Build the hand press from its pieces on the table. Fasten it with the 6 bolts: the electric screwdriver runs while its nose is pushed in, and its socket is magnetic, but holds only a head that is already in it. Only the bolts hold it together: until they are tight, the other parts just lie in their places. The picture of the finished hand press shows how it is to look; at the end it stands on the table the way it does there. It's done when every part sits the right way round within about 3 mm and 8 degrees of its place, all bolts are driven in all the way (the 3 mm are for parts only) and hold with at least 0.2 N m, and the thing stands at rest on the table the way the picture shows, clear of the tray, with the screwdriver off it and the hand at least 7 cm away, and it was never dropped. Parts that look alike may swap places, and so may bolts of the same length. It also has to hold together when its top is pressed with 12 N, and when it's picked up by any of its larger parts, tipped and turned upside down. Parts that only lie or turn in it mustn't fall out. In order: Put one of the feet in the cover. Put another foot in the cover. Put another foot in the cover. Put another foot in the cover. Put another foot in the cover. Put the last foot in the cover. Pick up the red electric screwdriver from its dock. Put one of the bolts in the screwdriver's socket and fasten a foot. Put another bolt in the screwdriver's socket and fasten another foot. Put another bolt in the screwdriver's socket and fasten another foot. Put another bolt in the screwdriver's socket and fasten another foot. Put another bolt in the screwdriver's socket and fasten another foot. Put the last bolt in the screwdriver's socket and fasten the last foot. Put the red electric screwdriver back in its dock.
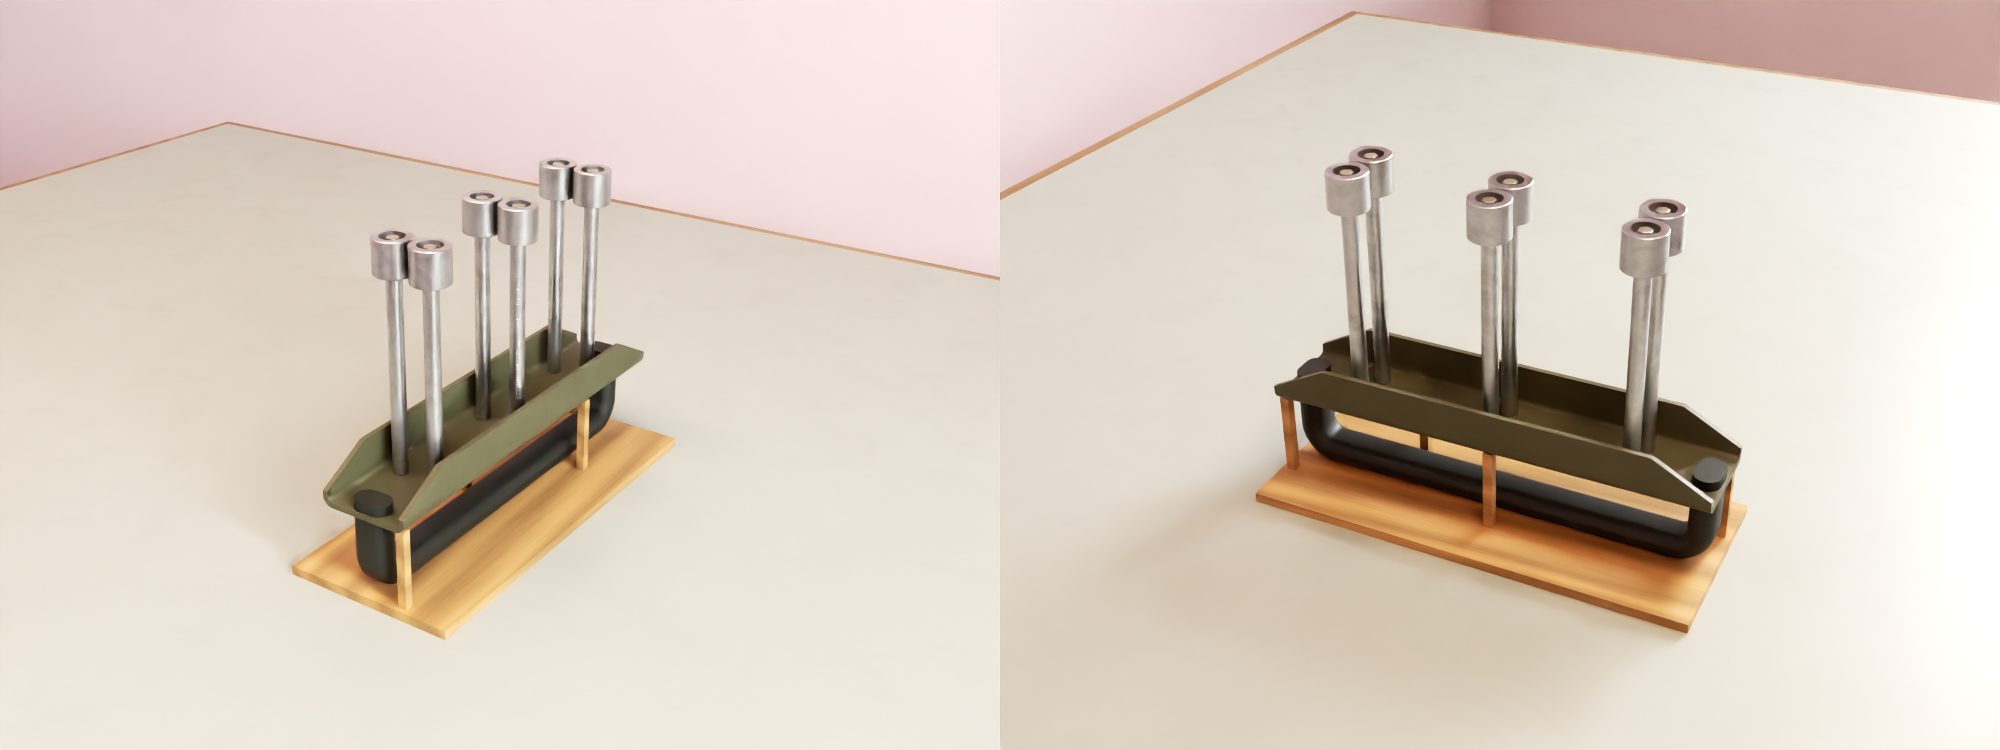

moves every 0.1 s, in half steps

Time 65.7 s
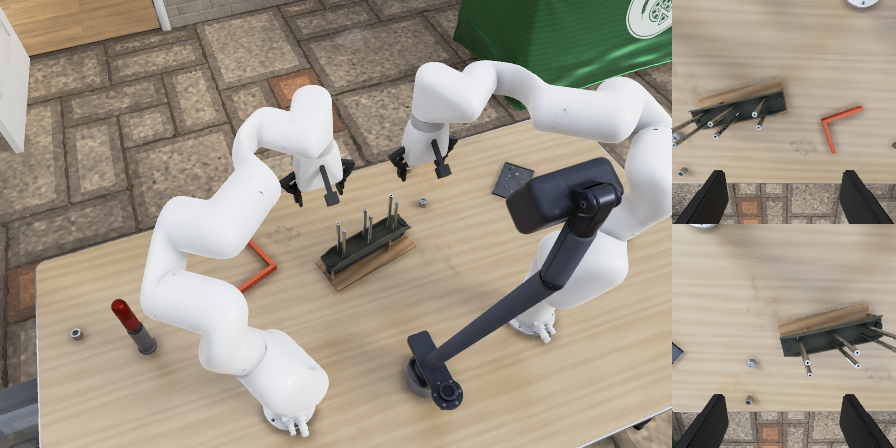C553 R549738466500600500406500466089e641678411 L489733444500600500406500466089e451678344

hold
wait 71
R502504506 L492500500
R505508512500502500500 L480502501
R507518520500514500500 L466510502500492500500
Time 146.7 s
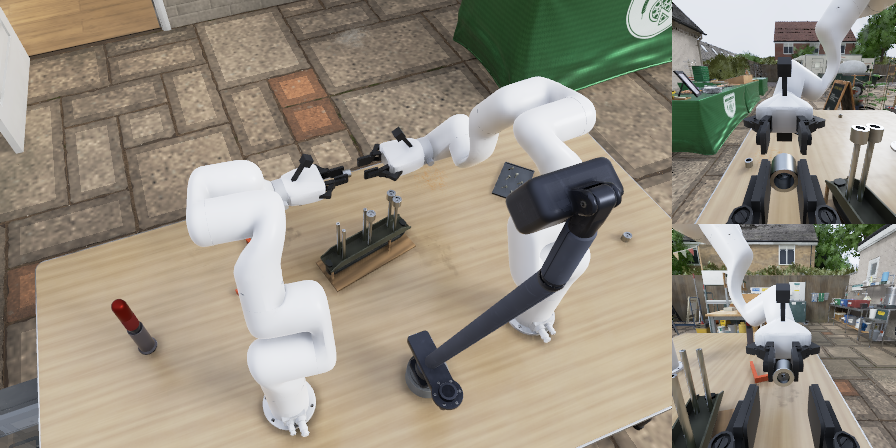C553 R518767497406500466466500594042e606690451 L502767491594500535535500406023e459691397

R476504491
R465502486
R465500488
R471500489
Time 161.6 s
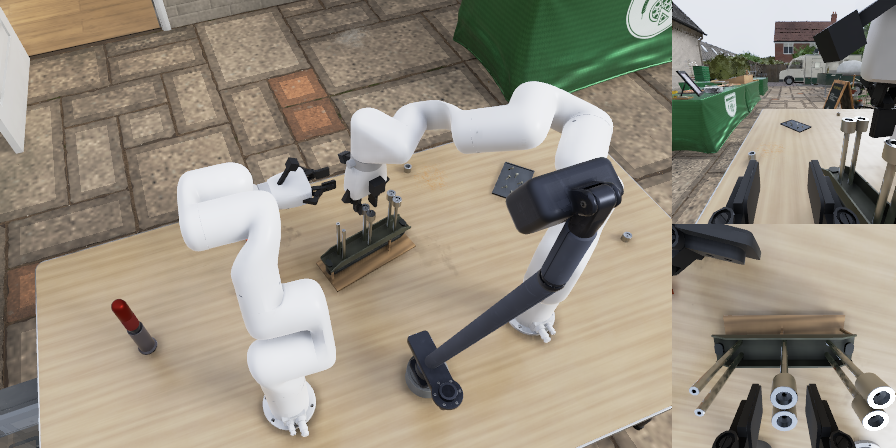C553 R517762462500600500584500554038e611677416 L493767488594500535535500406042e456690396

R513462527
R527472553
R536492574
R544514586498500500504
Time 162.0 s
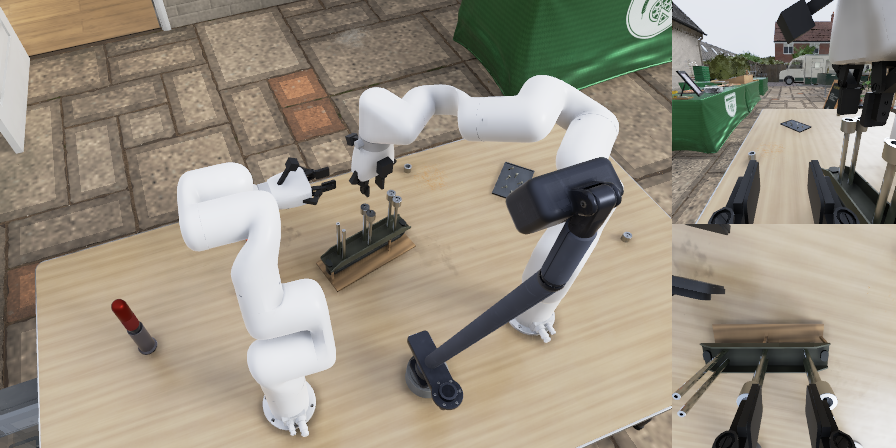C553 R523758475500600500584500554038e612677417 L493767488594500535535500406042e456690396

R544522588
R538524576500496500500
R531524565500488500500
R531526565500476500500
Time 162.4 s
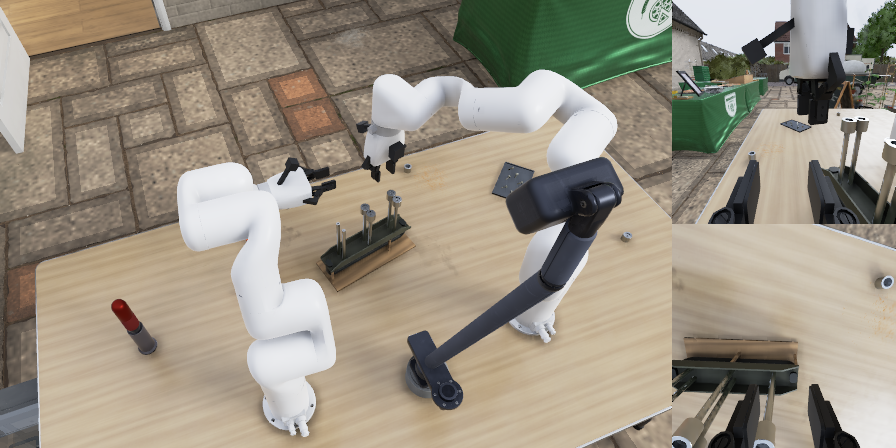C553 R531763491500600499580501559042e610678422 L493767488594500535535500406042e456690396

R538532574500462500500
R542538580502448500500
R542540582502440500500
R540546584500434500500
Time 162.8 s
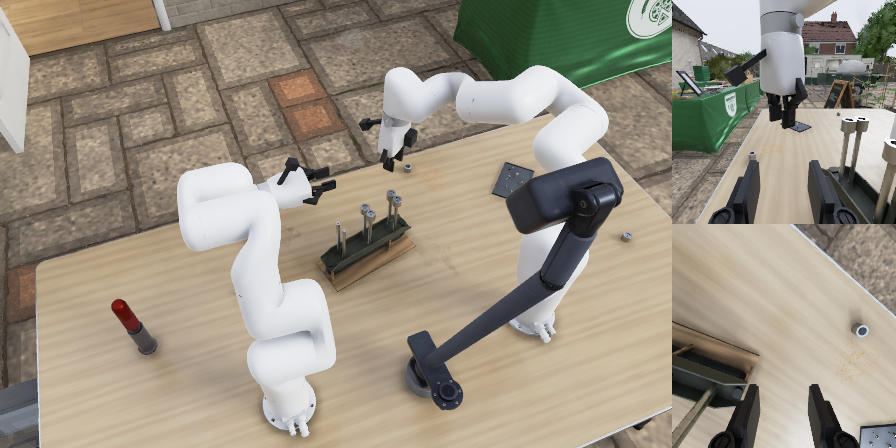C553 R539772508500600499551500586042e607680429 L493767488594500535535500406042e456690396

R540550584500434500500
R540554584500432500500
R540558582500430500500
R540560580502434502500e485530553
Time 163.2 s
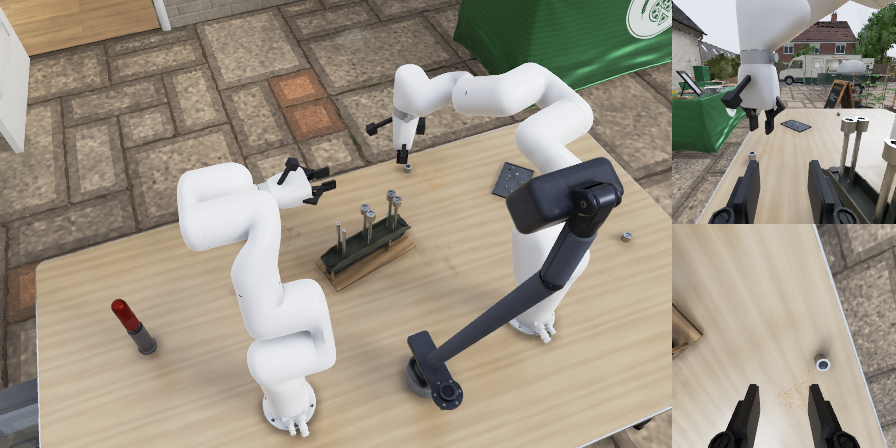C553 R547782525500600499508501600042e603686441 L493767488594500535535500406042e456690396

R536562574502440502500
R529562563502448500500
R522560547500462500500
R513550529500478502500
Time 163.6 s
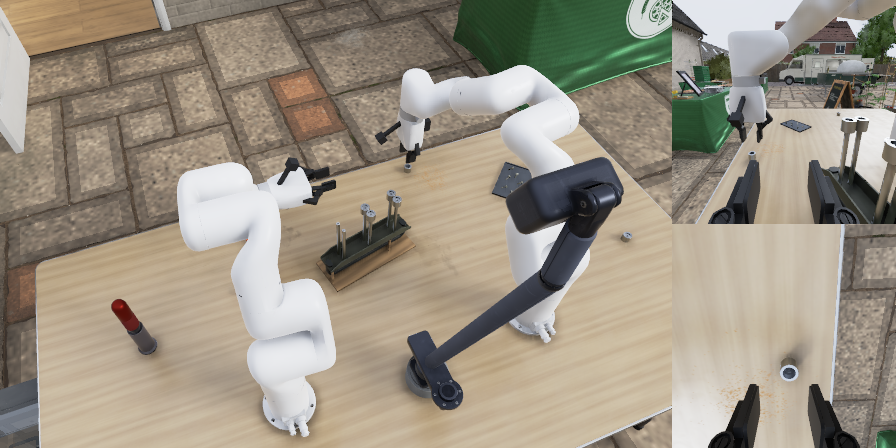C553 R554797539500600499468501595042e601693452 L493767488594500535535500406042e456690396

R509538518502490500500
R502524506
hold
R502502500
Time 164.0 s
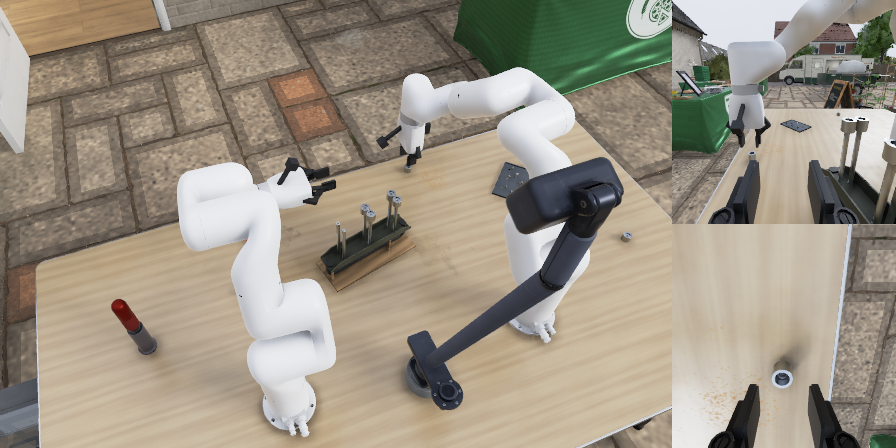C553 R554801541500600500466500594042e600696455 L493767488594500535535500406042e456690396

hold
hold
hold
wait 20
R500506500
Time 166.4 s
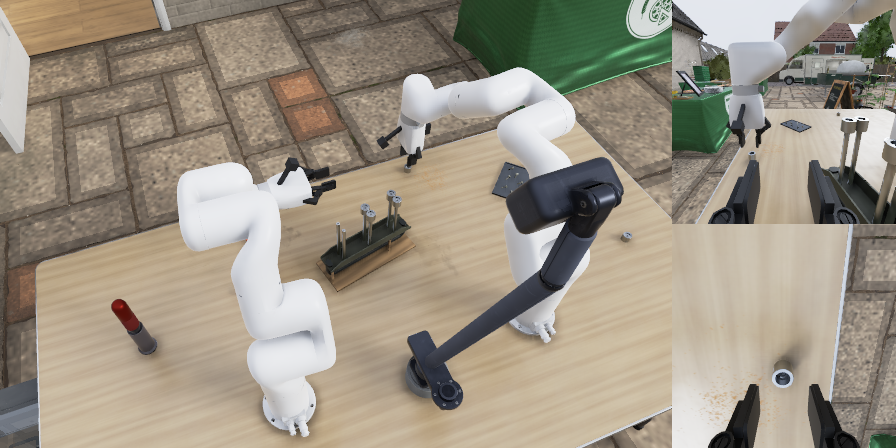C553 R554801540500600500466500594042e600696455 L493767488594500535535500406042e456690396

R500516500
R502530498
R502538498
R502536498
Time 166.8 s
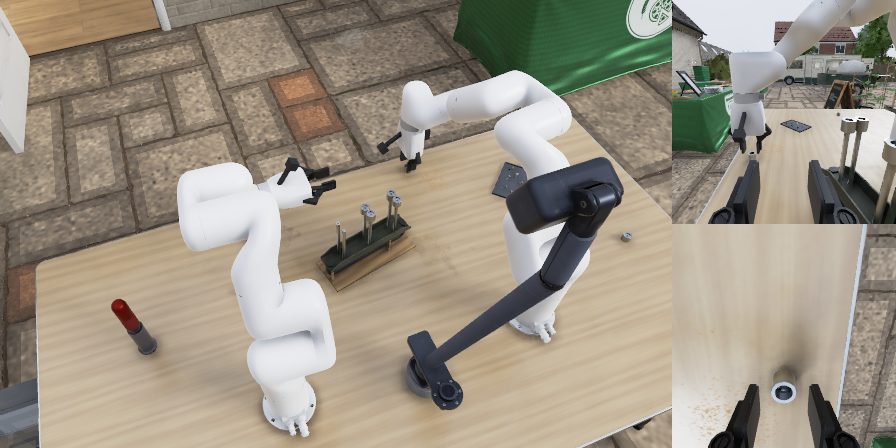C553 R555807540500600500466500594042e599698457 L493767488594500535535500406042e456690396

R502524500
R500514502
hold
R500500500
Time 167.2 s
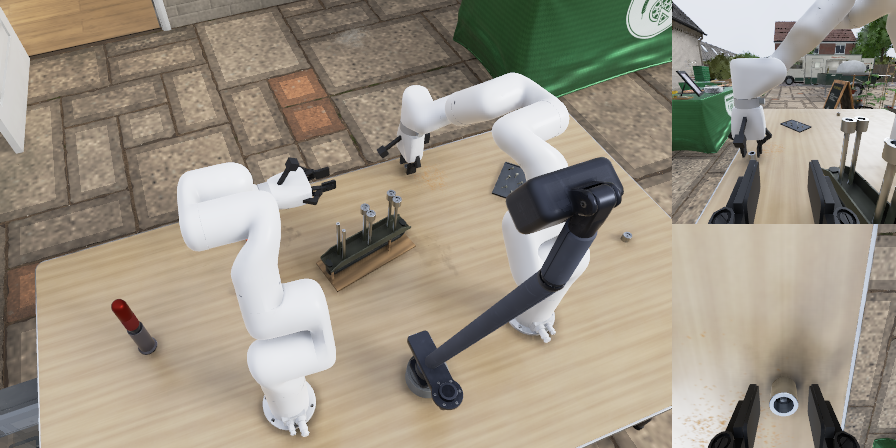C553 R555811540500600500466500594042e599699458 L493767488594500535535500406042e456690396

R500498500500500500460
R500500498500500500460
R500500500500500500460
R500500500500500500463
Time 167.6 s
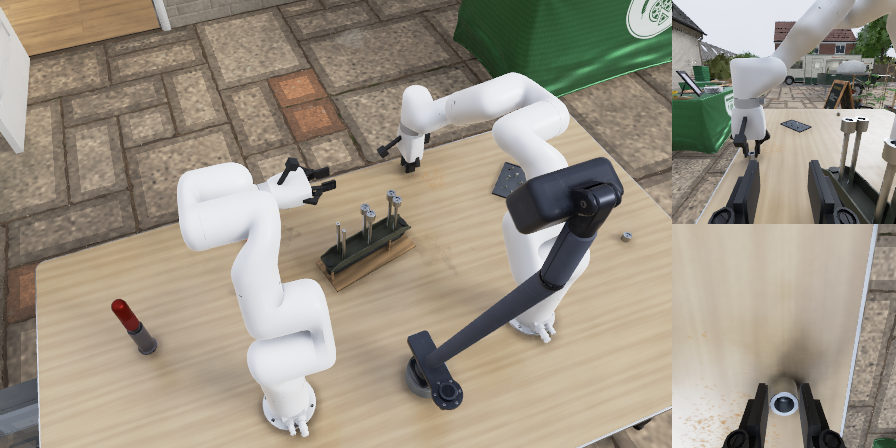C553 R555811540500600500466500594024e599699458 L493767488594500535535500406042e456690396

hold
hold
hold
hold
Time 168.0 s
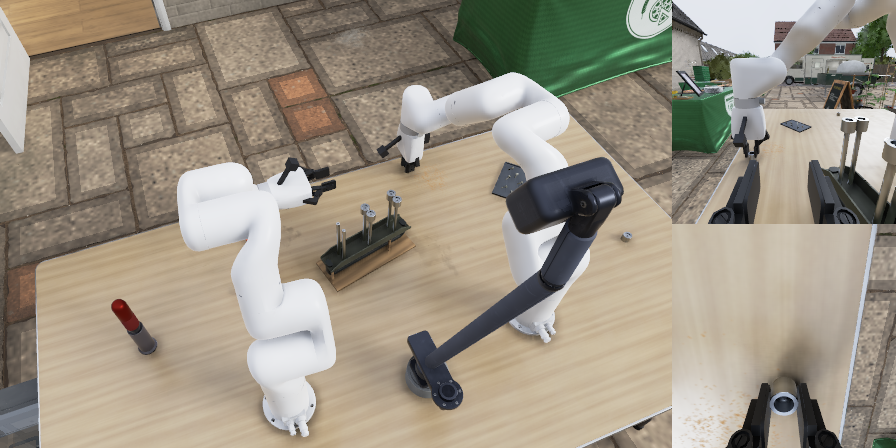C553 R555811540500600500466500594023e599699458 L493767488594500535535500406042e456690396

hold
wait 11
R500492500
R500478498
R489452488
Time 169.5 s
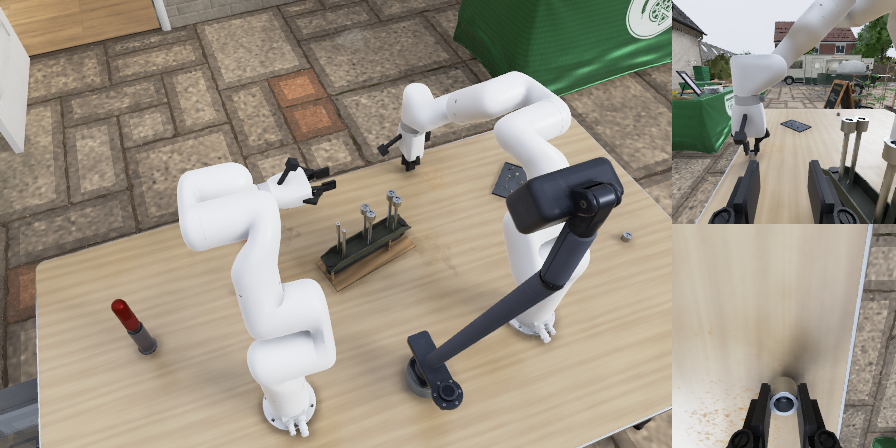C553 R555807540500600500466500594023e599698457 L493767488594500535535500406042e456690396

R474434469
R462432452
R459436446
R464452452496500504500
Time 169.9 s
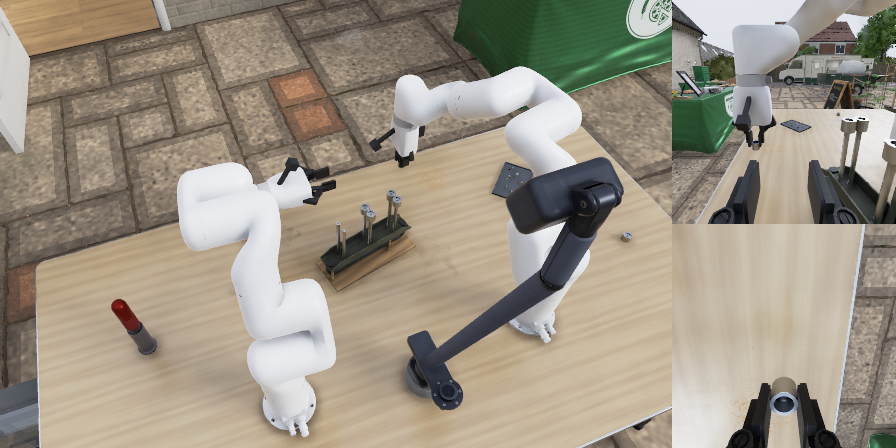C553 R547793530499600500466500594023e601691448 L493767488594500535535500406042e456690396

R468466459493500514500
R464468458488500533500
R456462452480500551500
R447456442475500569500
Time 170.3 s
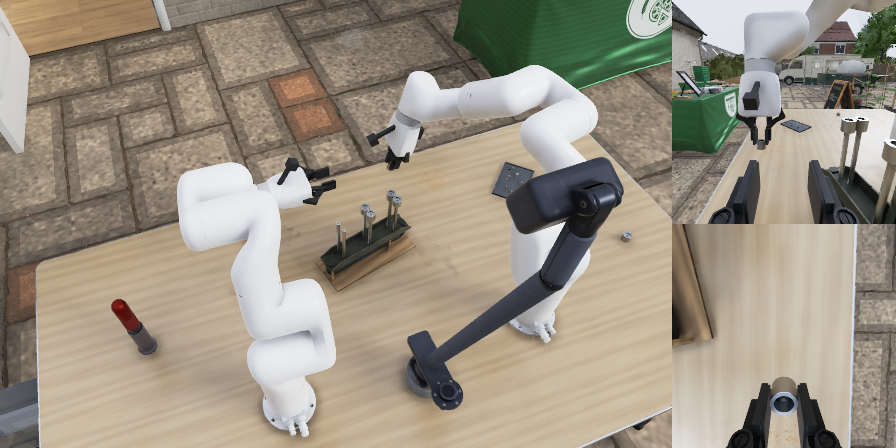C553 R538785519472596489466501594023e606686443 L493767488594500535535500406042e456690396

R443454437470500584500
R441454439468500590500
R439454441466500592500
R435454441466500592500
